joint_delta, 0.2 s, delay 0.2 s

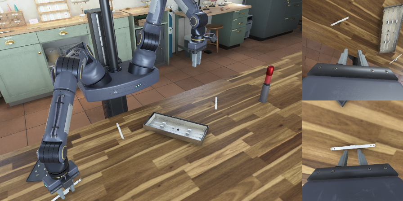R joints 13 74 -36 46 14 61 -49, 580 -448 25, -10 -3 -99, -34 94 0, 30. L joints -9 4 -26 116 -21 56 14, 343 340 272, 0 0 -100, 34 -94 0, 30. Torso joints 563. Base. Camera 1211 -385 742, -76 38 -53, 48 87 -6

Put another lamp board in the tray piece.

R503502503512500484497500 B500500500
